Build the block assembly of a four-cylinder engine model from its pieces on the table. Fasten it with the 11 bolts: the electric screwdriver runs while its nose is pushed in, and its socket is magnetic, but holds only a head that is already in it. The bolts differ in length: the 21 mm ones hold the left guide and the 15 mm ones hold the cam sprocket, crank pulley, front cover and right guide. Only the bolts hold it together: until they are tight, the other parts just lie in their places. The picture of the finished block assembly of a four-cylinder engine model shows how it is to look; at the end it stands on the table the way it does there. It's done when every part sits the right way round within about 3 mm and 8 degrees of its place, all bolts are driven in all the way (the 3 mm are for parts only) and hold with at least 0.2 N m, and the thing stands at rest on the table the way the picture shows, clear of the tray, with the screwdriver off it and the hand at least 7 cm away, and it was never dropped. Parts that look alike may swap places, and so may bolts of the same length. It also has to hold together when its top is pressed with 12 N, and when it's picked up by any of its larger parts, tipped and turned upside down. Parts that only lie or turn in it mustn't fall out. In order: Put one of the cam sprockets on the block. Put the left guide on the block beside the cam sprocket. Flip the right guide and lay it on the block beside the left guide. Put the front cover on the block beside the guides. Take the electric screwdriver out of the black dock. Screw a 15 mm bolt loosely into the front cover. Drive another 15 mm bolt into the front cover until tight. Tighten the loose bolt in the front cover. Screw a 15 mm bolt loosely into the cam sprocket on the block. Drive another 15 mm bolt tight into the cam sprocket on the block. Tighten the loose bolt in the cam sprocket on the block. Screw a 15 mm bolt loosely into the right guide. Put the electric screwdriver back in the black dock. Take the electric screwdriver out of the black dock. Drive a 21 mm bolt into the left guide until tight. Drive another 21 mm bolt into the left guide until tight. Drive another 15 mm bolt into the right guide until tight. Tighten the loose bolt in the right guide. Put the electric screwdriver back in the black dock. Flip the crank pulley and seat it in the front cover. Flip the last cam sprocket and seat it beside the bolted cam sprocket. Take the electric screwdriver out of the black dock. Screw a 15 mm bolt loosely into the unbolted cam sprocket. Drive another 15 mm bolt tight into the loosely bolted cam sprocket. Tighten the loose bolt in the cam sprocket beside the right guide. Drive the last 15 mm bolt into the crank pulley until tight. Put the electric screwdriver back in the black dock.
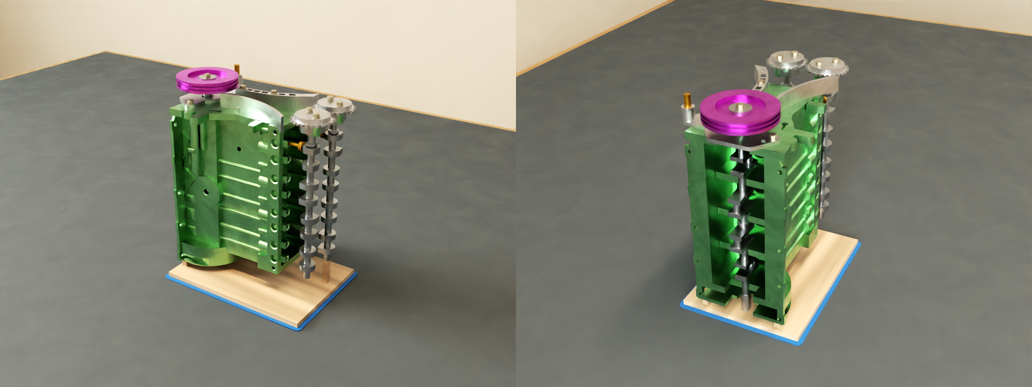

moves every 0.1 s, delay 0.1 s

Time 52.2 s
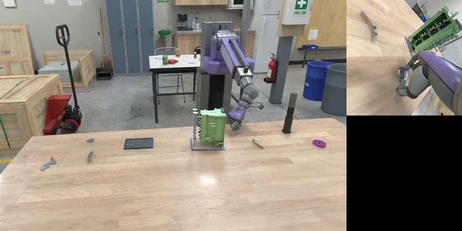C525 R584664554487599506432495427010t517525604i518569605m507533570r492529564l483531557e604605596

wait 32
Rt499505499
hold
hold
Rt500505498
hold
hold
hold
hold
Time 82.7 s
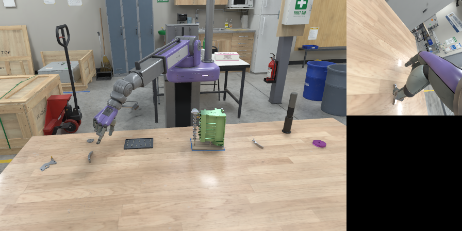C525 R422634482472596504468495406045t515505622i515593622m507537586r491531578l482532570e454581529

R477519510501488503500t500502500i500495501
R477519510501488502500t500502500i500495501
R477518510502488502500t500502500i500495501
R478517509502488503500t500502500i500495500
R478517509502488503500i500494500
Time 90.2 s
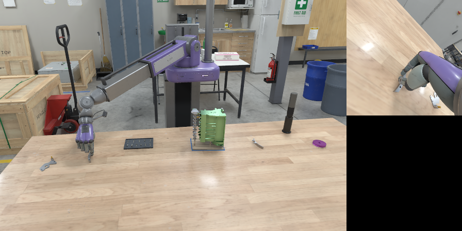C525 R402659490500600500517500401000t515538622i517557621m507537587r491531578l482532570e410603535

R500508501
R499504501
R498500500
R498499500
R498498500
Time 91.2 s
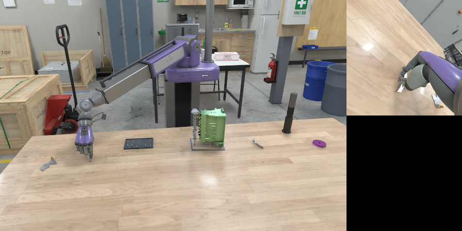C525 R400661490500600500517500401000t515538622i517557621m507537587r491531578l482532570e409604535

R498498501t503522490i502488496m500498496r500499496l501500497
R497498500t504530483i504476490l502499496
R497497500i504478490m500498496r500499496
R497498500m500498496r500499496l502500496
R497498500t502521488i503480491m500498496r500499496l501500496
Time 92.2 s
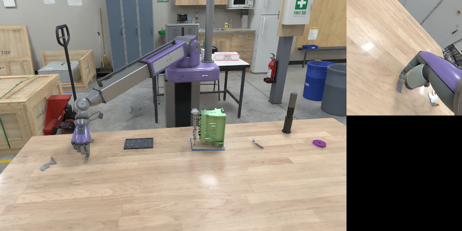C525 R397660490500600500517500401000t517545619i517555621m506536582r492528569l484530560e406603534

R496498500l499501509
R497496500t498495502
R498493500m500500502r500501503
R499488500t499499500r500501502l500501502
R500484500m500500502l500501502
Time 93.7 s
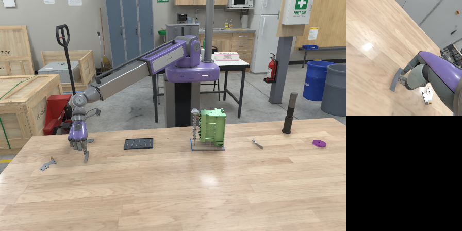C525 R394655489500600500517500401000t515539622i517557621m506536587r491532579l482532570e404599534

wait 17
R501498501t500499500i500501500
R505497501499500505500t500495500i499504501
R509496501499499510500t500492500i499507501
R510497501499499514500t499490500i498509501
R507498502498500515500t500489500i499510501
R506499502497500516500t500489500i499511501
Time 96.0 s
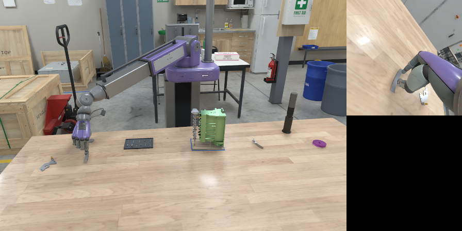C525 R397654489483599498517501402008t515528622i515567623m506536587r491532579l482532570e413598535

R506500503497501515500t500489500i500511500
R506500503497500513500t500491500i500509500
R506501503497500511500
R504501502498500508500
hold
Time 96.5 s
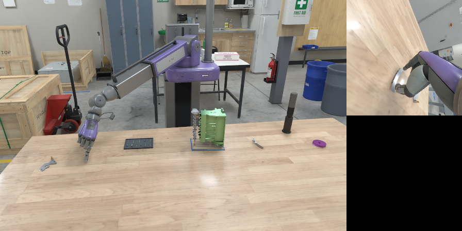C525 R398655490463593494517500401026t515516622i515579623m506536587r491532579l482532570e425600539

hold
hold
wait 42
R501500500500500497500
R501501500501499492500
R501502500502499488500
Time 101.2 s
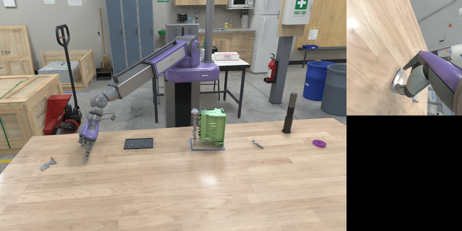C525 R399655490467594494517500401027t515516622i515579623m506536587r491532579l482532570e423600539

R500503500503499485500
R500504500503499484500
R500504500503499484500
R500503501502499485500
R499502501502500488500
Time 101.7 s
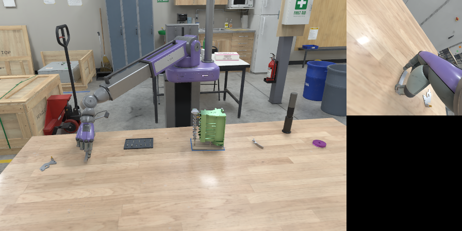C525 R400658490492600498519500402027t515516622i515579623m506536587r491532579l482532570e412601536

R500501501502500492500
R501500501501500496500
hold
hold
R500499500
hold
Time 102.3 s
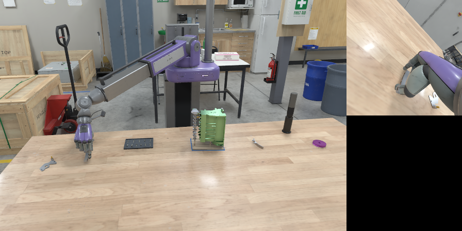C525 R400658490500600500519500402027t515516622i515579623m506536587r491532579l482532570e408602535

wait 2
R500501501
R501505500
R501507500
R501508500
R500507500
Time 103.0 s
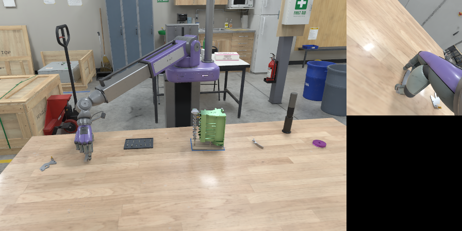C525 R400661490500600500519500402027t515516622i515579623m506536587r491532579l482532570e408603535

R498503500
R497500500
R496498500
R496498500
R496497501
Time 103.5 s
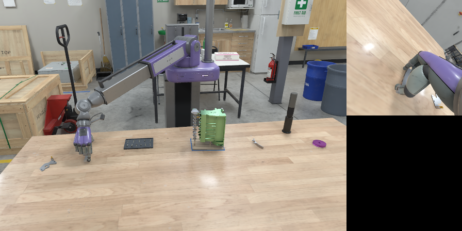C525 R399662490500600500519500402027t515516622i515579623m506536587r491532579l482532570e407605534

R497496501
R498496500t500503499i500503500m500500499
R498496499t500508499i500498500m500499497r500499497l500500499
R497497499t501512498i501492500m501498496r500499496l501499496
R497496500t501514497i501487500m501498496
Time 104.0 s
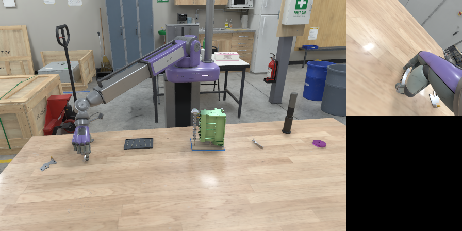C525 R397661490500600500519500402018t515523621i516577623m506535585r491531577l482532568e405604534

R498496500t501508498i501491499m500498496r500499496l502499496
R498497500t499492502i499504500m500502504r500501502l500501502
R497498500t499485503i499511500r500501503l499500503
R496498500t499487502m500502504
R496498499l500501502
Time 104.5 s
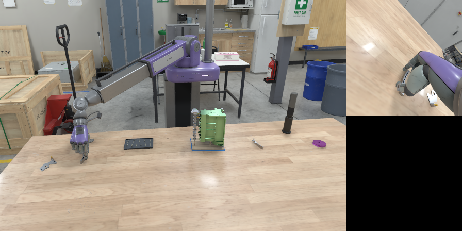C525 R395660489500600500519500402022t515519622i515577623m507536586r491531577l482531568e404603534

R496498499l500501503
R496498500
R497499500
R497499500
R497499500
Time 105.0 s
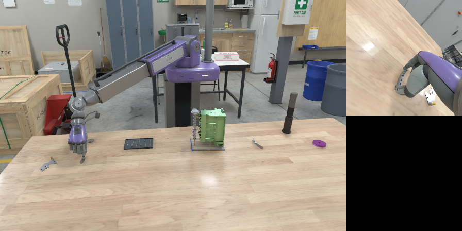C525 R393660489500600500519500402027t515515622i515579623m507536587r491532579l482532570e402603533

R496499500
R496498500
R497495500
R499490500
R500486500
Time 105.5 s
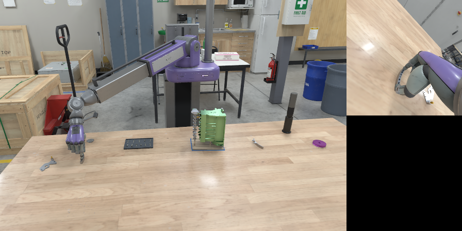C525 R391658489500600500519500402027t515515622i515579623m507536587r491532579l482532570e400602533

R500486500
R500491500
hold
hold
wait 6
B493495500
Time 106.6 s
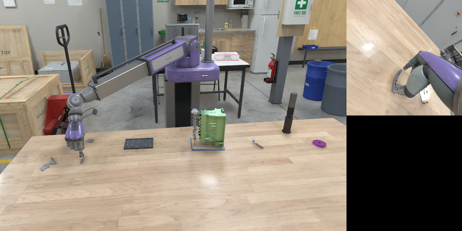C525 R391655489500600500519500402027t515515622i515579623m507536587r491532579l482532570e400599533

B481486500
B470478500
B466475500
B468477500
B477483500
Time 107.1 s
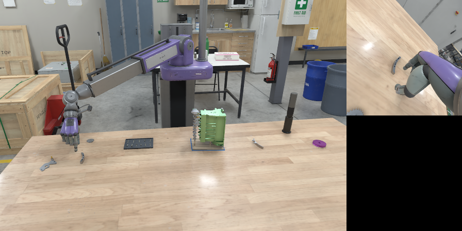C525 R379654502500600500519500402027t515515622i515579623m507536587r491532579l482532570e388599546

B489492500
hold
hold
hold
hold
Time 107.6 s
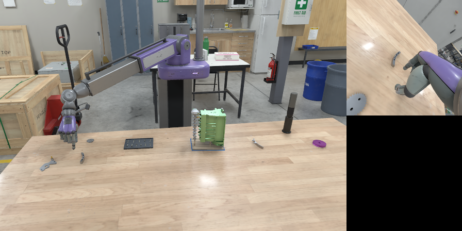C525 R377655504500600500519500402027t515515622i515579623m507536587r491532579l482532570e386599549

hold
hold
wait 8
Rt500497501i501505500m499503506
Rt500489501i503513499m498514521
Rt500482501i505519497m498541534
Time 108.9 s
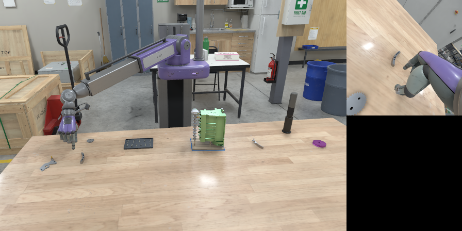C525 R377655504500600500519500402036t515511623i517585623m506540595r491532579l482532570e386599549

Rt500481499i506519496m500560528
Rt500485499i506512497m502551514
Rm502530502
Rm501512499
hold
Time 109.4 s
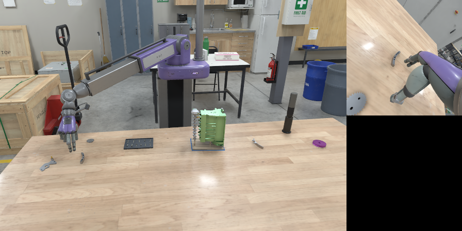C525 R377655504500600500519500402093t515490622i524603619m506603623r491532579l482532570e386599549

hold
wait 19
Rt500501500i500499500m500499500
R503499499500505500500t500504500i500496501m500496500
R506498497500513500500t500507500i500494502m500492500
R509498496500518500500t500510500i500492503m500490500
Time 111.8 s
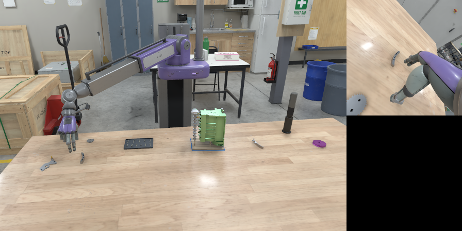C525 R377655504500600500514500401093t515493622i524601620m506603623r491532579l482532570e386599549

R510497496500520500500t500510500i500493502m500489500
R510497496500521500500t500510500i500493502m500489500
R510497496500521501500t500510500i500492501m500489500
R510497496499520501500t500509500i500490501m500489500
R509497496499519501500t500507499i500489500m500489500
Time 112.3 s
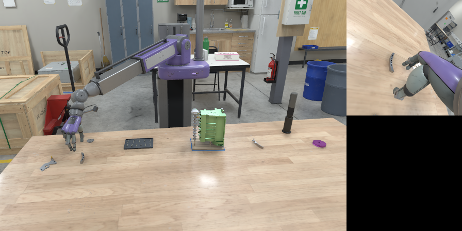C525 R382654502500600500476500403060t515509622i524587623m506583623r491532579l482532570e401598548

R509498495500518500500t500506500i500489500m500489500
R508498496500517500500t500506500i500489500m500489500
R509498496500517500500t500506500i500489500m500490500
R508498497500517501500t500507500m500495500
R508498496500516501500t500507500i500495500m500497500
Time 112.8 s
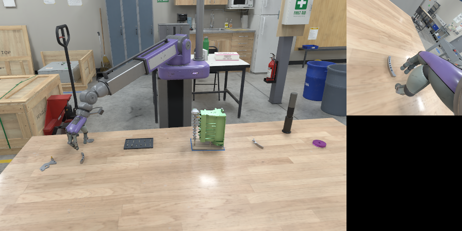C525 R386653500500600500448500415034t515519622i524570623m506568623r491532579l482532570e412597545

R507497496500516500500t500508500i500496500
R507497496500516500500t500504500
R507498496500516500500t500505500
R508498496500517501500t500504499i499498500m500498500l500501500
R508498496500517500500t501508497i499496499m500495498r500499496l501500498
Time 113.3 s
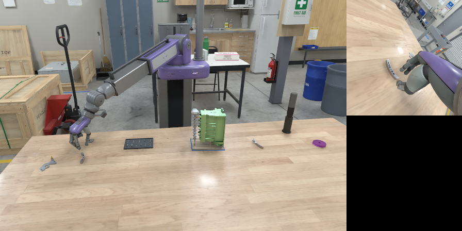C525 R389653498500600499428500430024t515527622i524566623m506567623r491532579l482532570e419597541

R508498496500518500500t500501500i500501500m501500500r500500499l500501500
R508498496501519500500i500502500m500502500l500500501
R509498496501520500500r500500501
R510498496500520500500
R510498496500518500500
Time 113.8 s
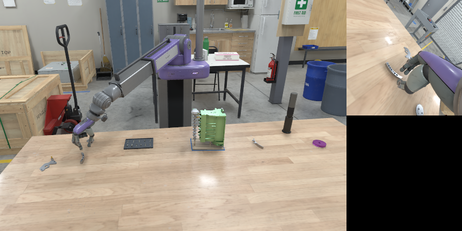C525 R394652495501600499408500460022t515529622i523566623m506566623r491532578l482532570e430596531

R508498496500516501500
R505498498500511501500
hold
R501499500
R501499500
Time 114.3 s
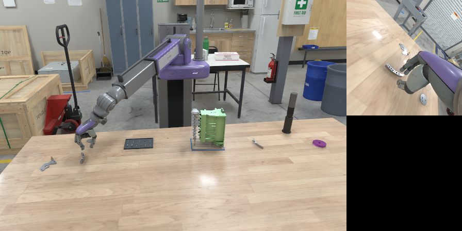C525 R396652494500600499403499475023t515529622i523566623m506566623r491531578l482532570e434596527

hold
hold
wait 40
R498502499500499500500
R492510495500496499500
R487517492500493499500
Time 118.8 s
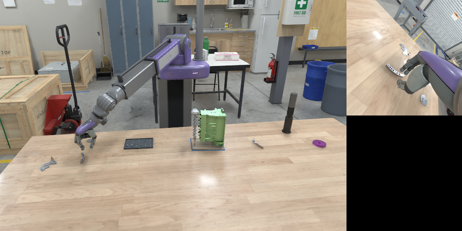C525 R395653493500600500404500473023t515529622i523566623m506566623r491531578l482532570e432597526

R488521493500494500500
R492520496500496500500
R497515498500498500500
R499510500
R500505500
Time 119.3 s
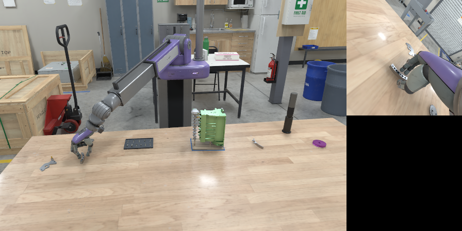C525 R392662491501600500406501467023t515529622i523566623m506566623r491531578l482532570e428604525

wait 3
Rt500501500
hold
hold
R500498501
R500497501
R500496500t500504500i500497500m500497500
R500497500t500505500i500496500m500496500
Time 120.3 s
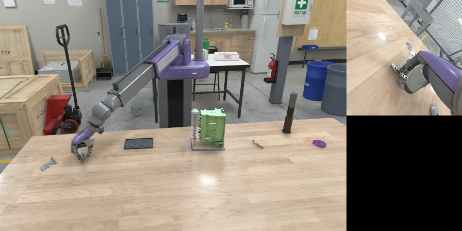C525 R392662490501600500406501467020t515530622i523566623m506566623r491531578l482532570e428605525

Rt500505500i500495500m500496500
Rt500505500i500495499m500496500
Rt500504500i500496499m500496500
Rt500504500i500497499m500496500
Rt500504500i500499500m500496500
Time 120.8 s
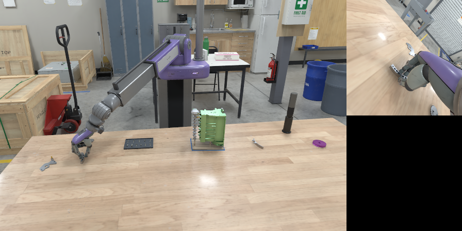C525 R391662490501600500406500467007t515537622i523559622m506560623r491531578l482532570e428605524

Rt500500499i500501500m500501500
Rt500504498i500503500m500499499r500500499
Rt501508497i499500500m500496498r500499496l501500498
Rt501510497i499498500m500494498l502499496
Rm500494498r500499496
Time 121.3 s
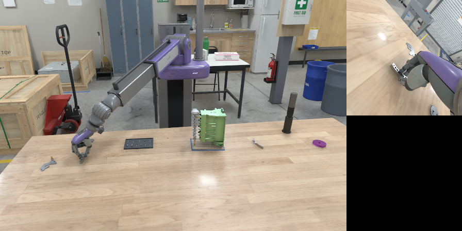C525 R392662490501600500406500467005t516540621i523561622m506559623r491531576l482532568e428605524

R500499501t500508497i500497499r500499496l502500496
Rt500509497i500496499m499493497r500499496l502499496
Rr500499496l501499496
Rr500499496l501499496
R500498501r500499496
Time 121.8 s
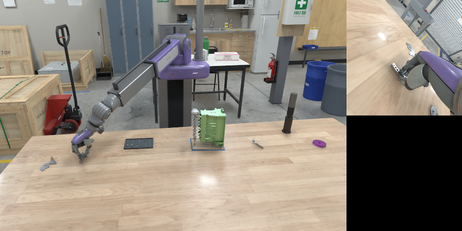C525 R391662490500600500406500467005t516540622i523560622m506559623r492529571l484530561e428605525

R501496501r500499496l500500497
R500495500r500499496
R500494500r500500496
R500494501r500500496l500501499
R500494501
